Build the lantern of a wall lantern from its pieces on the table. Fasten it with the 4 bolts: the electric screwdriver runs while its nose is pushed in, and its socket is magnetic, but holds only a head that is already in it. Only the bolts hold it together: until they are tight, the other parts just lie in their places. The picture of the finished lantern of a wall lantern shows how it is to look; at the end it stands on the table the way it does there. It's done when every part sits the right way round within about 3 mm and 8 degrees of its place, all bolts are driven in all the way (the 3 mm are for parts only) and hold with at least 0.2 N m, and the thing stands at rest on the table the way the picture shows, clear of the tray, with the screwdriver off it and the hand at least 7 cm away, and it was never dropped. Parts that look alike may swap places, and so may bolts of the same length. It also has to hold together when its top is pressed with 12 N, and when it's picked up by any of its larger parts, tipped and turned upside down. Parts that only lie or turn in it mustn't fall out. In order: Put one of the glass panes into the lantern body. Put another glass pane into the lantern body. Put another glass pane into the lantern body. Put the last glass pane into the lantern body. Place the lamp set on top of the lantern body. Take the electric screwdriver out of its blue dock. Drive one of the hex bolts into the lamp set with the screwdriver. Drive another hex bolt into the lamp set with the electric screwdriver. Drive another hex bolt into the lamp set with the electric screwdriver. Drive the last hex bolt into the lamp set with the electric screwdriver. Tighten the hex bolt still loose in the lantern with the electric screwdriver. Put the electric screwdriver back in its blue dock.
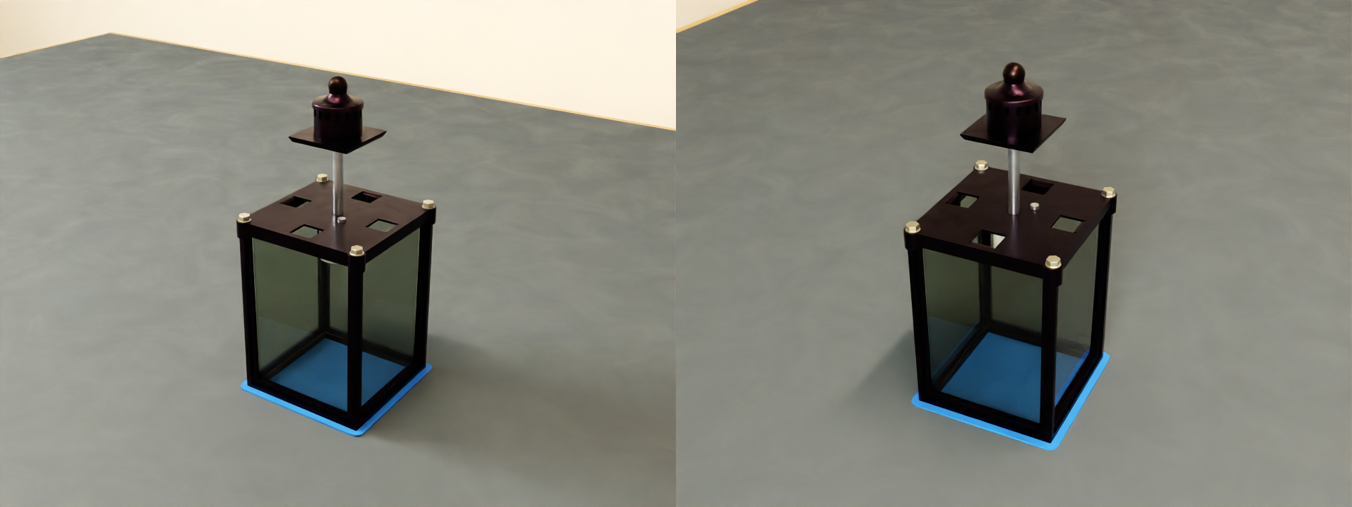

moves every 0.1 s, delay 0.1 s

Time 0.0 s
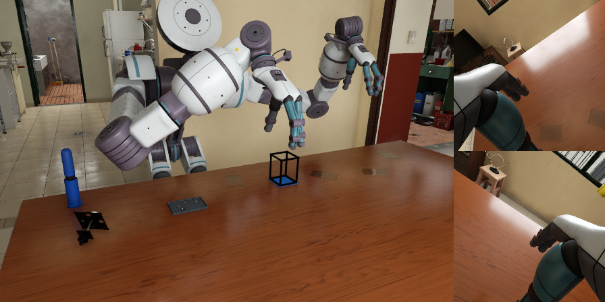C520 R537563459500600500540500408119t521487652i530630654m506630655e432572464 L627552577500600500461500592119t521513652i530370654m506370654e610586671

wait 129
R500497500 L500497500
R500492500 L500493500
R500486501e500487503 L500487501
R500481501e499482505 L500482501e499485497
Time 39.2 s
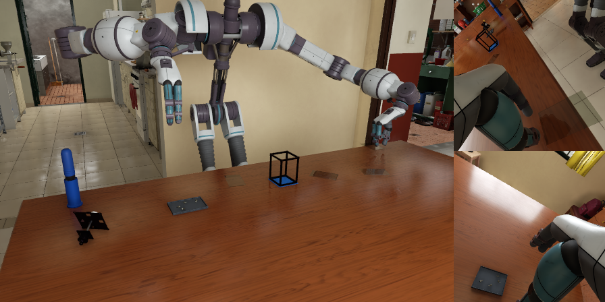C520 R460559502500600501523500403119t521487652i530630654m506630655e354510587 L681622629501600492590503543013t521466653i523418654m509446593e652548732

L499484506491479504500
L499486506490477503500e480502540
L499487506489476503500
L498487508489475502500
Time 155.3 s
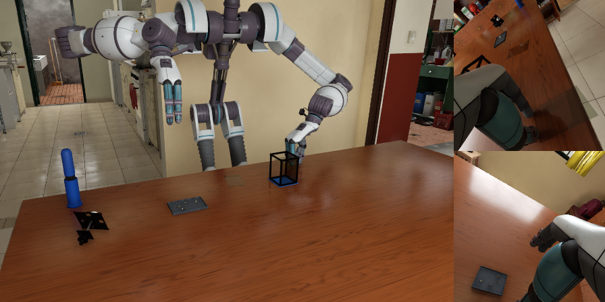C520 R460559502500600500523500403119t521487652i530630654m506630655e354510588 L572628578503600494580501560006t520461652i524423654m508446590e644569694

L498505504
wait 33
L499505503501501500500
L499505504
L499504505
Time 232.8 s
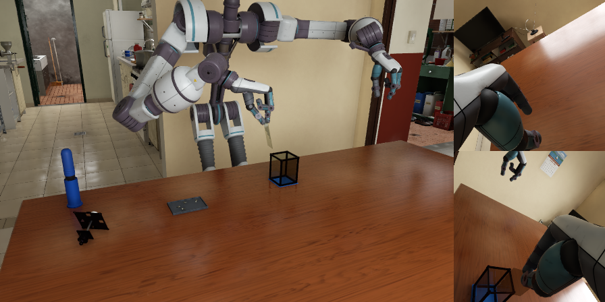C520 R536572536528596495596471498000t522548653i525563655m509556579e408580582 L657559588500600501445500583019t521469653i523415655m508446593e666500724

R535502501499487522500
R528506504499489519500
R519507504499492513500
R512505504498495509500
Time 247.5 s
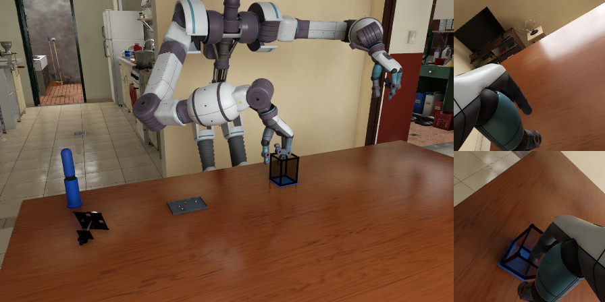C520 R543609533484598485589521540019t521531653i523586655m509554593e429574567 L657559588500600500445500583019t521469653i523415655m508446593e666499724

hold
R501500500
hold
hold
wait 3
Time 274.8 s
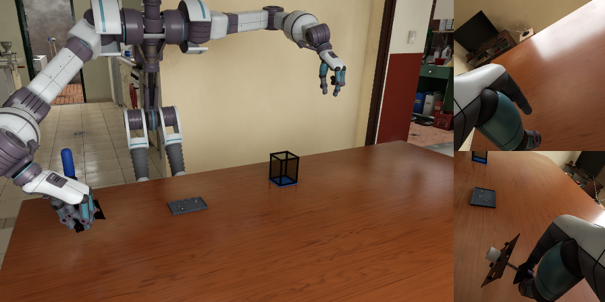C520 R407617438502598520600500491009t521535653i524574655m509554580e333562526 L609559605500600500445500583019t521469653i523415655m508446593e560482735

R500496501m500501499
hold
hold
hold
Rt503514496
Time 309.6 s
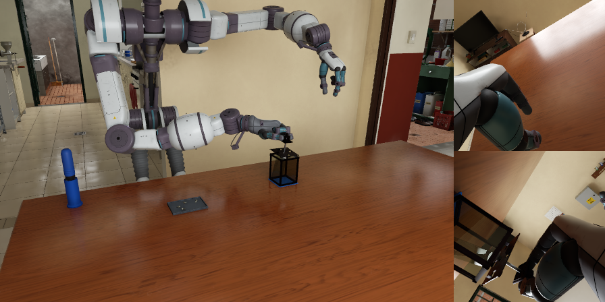C520 R553590541539497408592502539009t522536653i524575655m509556579e396603574 L609559605500600500445500583019t521469653i523415655m508446593e560482735

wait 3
R500500500500500501500
R500500500498500503500
R500500500497501504500
R500501500496501505500
R500502501497501504500
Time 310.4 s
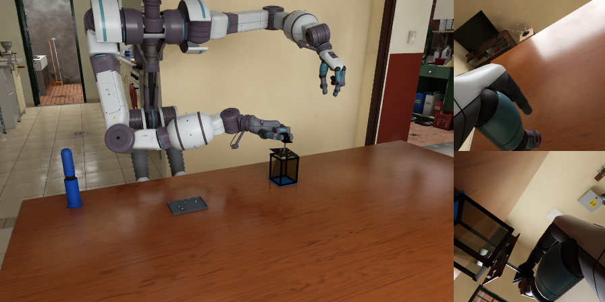C520 R553590541539496408592505538009t522536653i524575655m509556579e396603573 L609559605500600500445500583019t521469653i523415655m508446593e560482735

R500503500498500503500
R501503500
hold
R502501500
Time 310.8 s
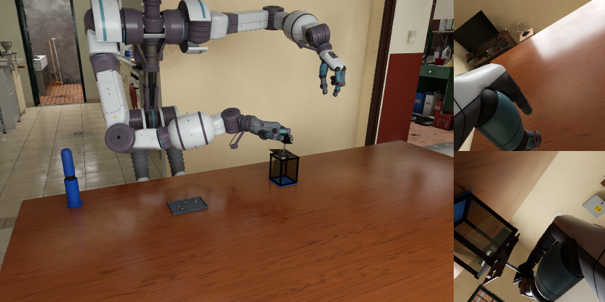C520 R553591541539495408592510538009t522536653i524575655m509556579e397602572 L609559605500600500445500583019t521469653i523415655m508446593e560482735

R503500499
R504500499
hold
R502500499
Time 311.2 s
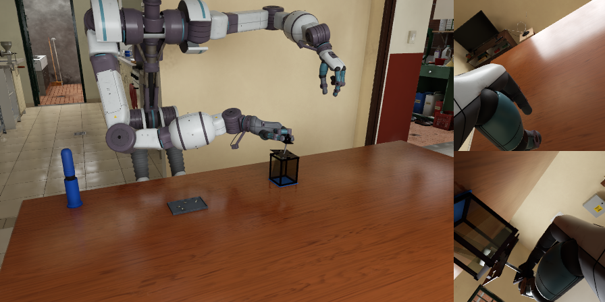C520 R554591541539495408592510538009t522536653i524575655m509556579e398602572 L609559605500600500445500583019t521469653i523415655m508446593e560482735

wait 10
Rt502512497
Ri502487496
hold
hold
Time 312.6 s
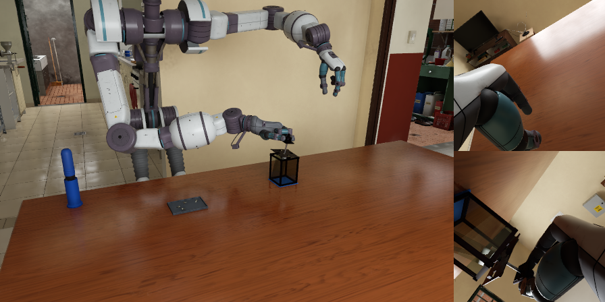C520 R555591541539495408592510538009t522536653i524575655m509556579e398602572 L609559605500600500445500583019t521469653i523415655m508446593e560482735

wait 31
R500500500
R499500501500500499500
R498500501501500498500
R497499501502499497500
R497499501502499496500
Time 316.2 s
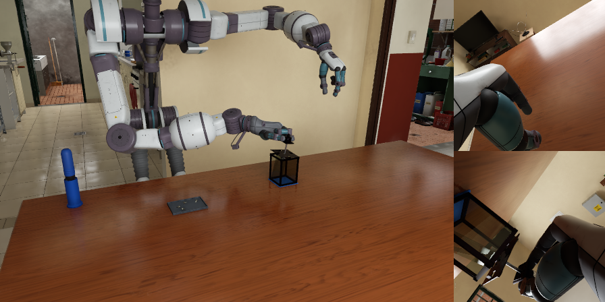C520 R554591541538495408592509538009t522536653i524575655m509556579e397602573 L609559605500600500445500583019t521469653i523415655m508446593e560482735

R497500501501499496500
R498501501501499496500
R499501500
R499502500
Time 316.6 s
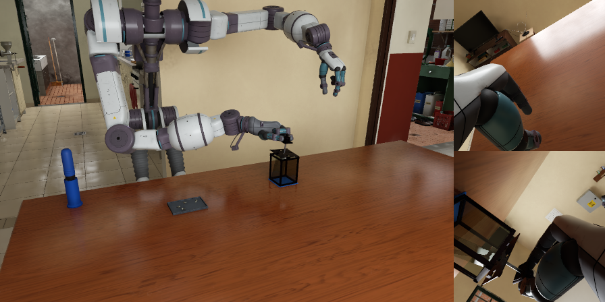C520 R553591541539495408592503539009t522536653i524575655m509556579e395604575 L609559605500600500445500583019t521469653i523415655m508446593e560482735

hold
hold
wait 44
R501501500
R502500500500501500500
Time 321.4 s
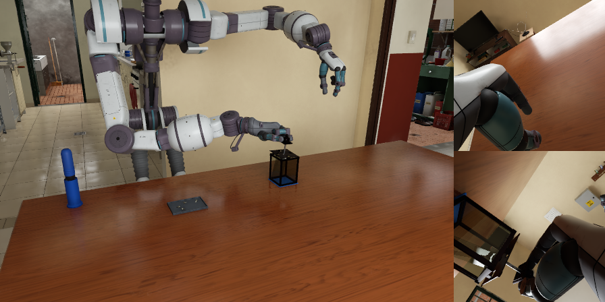C520 R553591541540495408592503540009t522536653i524575655m509556579e395604575 L609559605500600500445500583019t521469653i523415655m508446593e560482735

R502500499
R503499499
R503500499
R503499499500500501500
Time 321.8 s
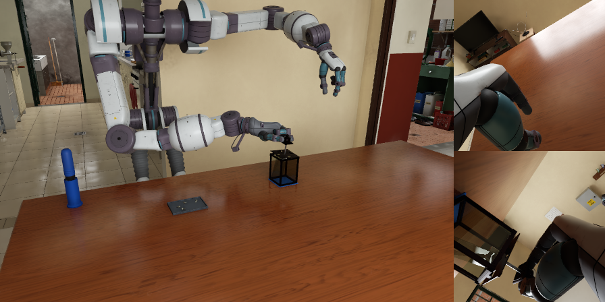C520 R554591541539495408592503539009t522536653i524575655m509556579e396604576 L609559605500600500445500583019t521469653i523415655m508446593e560482735

R502500499
hold
hold
R501500500t502513496
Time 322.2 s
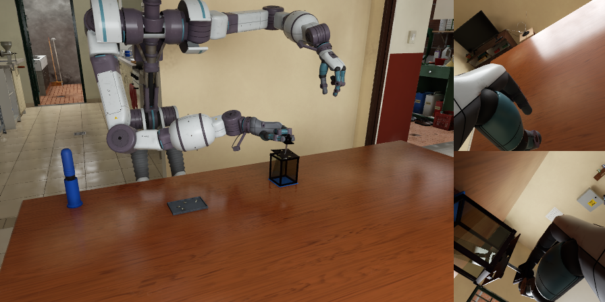C520 R554591541539495408592503539009t521536653i524575655m509556579e397603575 L609559605500600500445500583019t521469653i523415655m508446593e560482735

hold
hold
hold
hold
hold
hold
hold
hold
hold
Rt503513497
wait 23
Ri502488497
hold
hold
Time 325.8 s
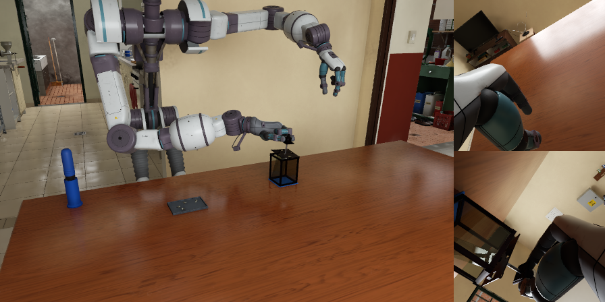C520 R555591541539495408592504539009t522536653i524574655m509556579e397603575 L609559605500600500445500583019t521469653i523415655m508446593e560482735

hold
hold
hold
R501501500500501500500
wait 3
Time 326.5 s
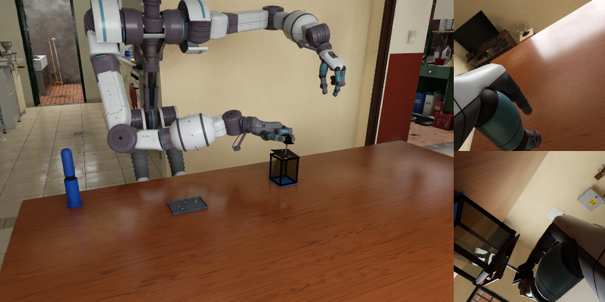C520 R555591541538495408592504538009t522535653i524574655m509556579e398604576 L609559605500600500445500583019t521469653i523415655m508446593e560482735

hold
R500501500500500499500
R499502500499500498500
R499503500498500496500
R498503500498500496500
R498502500499500496500t503514497
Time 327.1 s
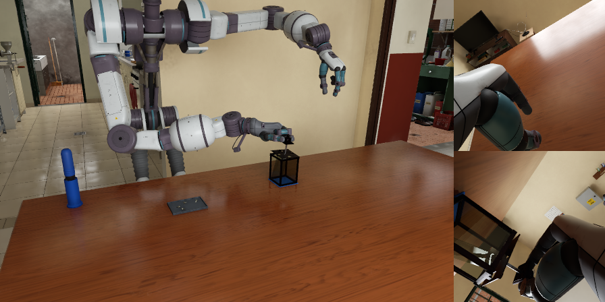C520 R554591541538494408592502538009t522535653i524574655m509556579e397604578 L609559605500600500445500583019t521469653i523415655m508446593e560482735

R498502500499500497500
R499502501499500498500
R499502501499500498500
R499501500
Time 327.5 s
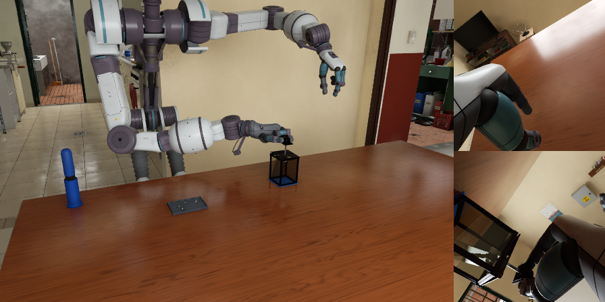C520 R553592541538490408592498538009t522536653i524574655m509556579e396606580 L609559605500600500445500583019t521469653i523415655m508446593e560482735

R499501500499500499500
R499501500
R499502500500500499500
hold
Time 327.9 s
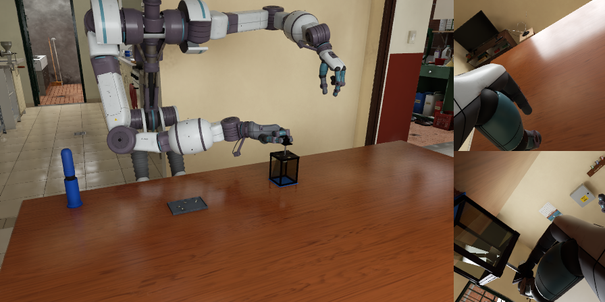C520 R553592541538489408592497538009t522536653i524574655m509556579e395606581 L609559605500600500445500583019t521469653i523415655m508446593e560482735

R500501500
Ri502488496
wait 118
R501500500
R501498500
